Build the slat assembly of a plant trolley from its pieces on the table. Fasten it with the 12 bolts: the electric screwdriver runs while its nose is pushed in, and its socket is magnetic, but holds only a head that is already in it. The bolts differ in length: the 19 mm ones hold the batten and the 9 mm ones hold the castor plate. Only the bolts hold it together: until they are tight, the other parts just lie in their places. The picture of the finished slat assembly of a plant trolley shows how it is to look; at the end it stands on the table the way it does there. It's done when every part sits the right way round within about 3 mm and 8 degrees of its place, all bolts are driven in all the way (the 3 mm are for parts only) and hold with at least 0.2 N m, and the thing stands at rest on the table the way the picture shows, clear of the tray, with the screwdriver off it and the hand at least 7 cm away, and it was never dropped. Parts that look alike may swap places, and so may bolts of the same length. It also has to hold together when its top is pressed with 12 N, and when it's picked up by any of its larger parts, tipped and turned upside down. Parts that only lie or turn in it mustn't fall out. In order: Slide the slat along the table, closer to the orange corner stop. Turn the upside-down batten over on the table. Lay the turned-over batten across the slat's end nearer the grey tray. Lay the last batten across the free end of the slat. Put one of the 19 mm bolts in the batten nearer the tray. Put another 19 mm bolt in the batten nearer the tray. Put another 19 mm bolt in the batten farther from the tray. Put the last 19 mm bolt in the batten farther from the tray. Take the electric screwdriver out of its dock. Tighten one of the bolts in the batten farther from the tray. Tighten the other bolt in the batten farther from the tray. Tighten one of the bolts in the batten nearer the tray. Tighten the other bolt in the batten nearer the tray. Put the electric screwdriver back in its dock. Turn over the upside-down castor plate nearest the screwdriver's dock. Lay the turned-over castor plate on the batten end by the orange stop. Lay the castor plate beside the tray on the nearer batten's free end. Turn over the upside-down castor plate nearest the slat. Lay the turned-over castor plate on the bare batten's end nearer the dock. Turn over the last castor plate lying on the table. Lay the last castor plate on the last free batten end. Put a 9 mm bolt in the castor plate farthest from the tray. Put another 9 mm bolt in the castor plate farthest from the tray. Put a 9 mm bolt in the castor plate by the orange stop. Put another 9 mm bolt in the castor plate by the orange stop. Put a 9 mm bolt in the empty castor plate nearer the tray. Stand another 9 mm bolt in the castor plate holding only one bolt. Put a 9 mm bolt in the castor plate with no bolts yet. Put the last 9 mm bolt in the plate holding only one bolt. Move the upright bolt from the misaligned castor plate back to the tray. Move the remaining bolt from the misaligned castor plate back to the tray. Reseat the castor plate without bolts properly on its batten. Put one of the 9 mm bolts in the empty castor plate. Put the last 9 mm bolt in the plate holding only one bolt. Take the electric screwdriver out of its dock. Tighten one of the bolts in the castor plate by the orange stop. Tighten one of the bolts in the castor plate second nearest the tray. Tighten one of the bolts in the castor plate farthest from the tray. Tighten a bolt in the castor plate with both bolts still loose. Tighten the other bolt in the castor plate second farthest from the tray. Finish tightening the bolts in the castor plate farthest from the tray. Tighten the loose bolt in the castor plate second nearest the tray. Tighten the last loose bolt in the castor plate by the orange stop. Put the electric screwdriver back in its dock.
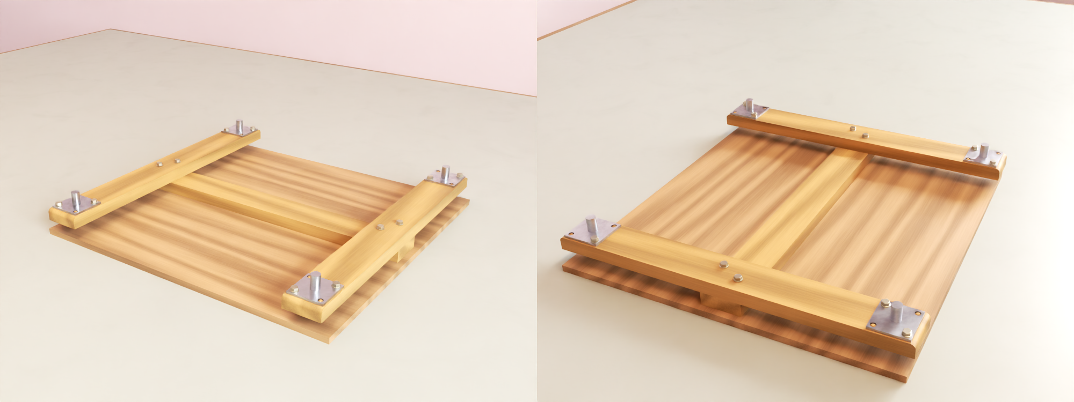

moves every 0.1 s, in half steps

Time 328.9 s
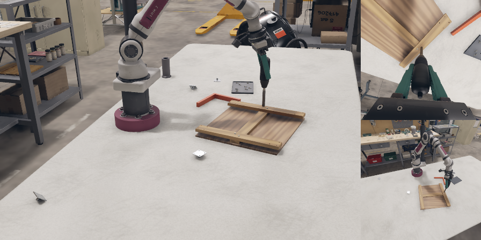C524 R576624622527596504487499599035

hold
R500506500
hold
R502504499
hold
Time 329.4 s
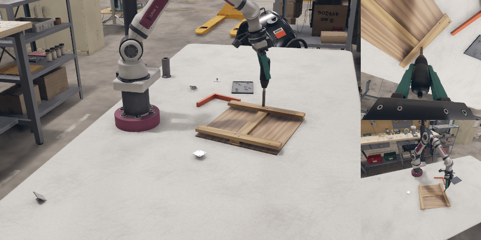C524 R576624621526596504487499599035

hold
R500506500
hold
hold
hold
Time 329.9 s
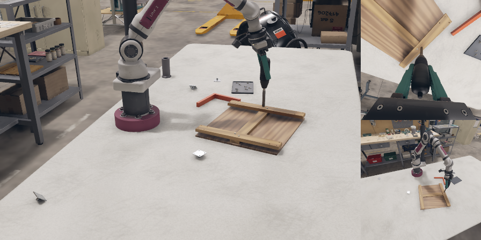C524 R576624621527596504487499599035

hold
R502506499
hold
R500504500
R500504500500502500500
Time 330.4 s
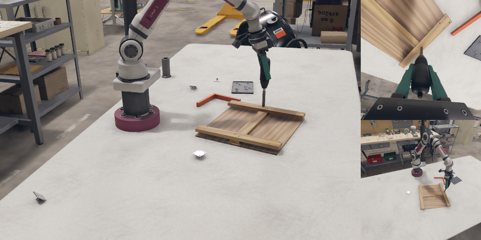C524 R576624622527596504487499599035

hold
R500506500
hold
hold
R500506500
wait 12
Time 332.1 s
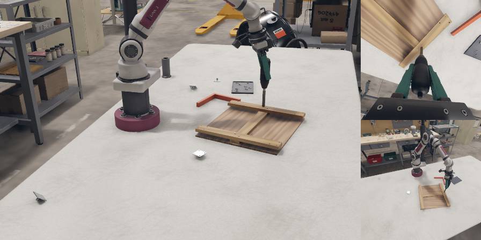C524 R576624622526596504487499599035

R499502503497500499500
R499496504495500497500
R499496511489500499500
R499498517483500499500
R498498520480500498500
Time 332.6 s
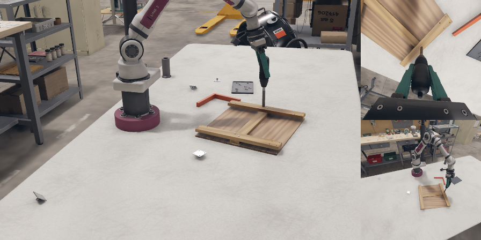C524 R576624624528596494487510599035

R495498518482500497500
R497496509
R499494496505498503500
R502492485516500503500
R504492480520500502500
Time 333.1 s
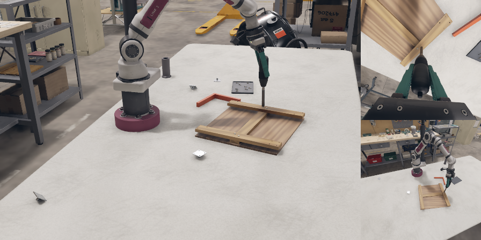C524 R576623624527596496487508599035

R504492478520500502500
R504494478517500501500
R502492487513500500500
R502486499502500499500
R500482506494500500500
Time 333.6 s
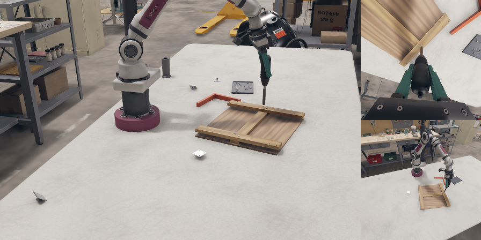C524 R577621621526596505487498599035

R499482509496498499500
R497482518498494501500
R497478537500486500500
R495476558499476503500
R492476576499466503500
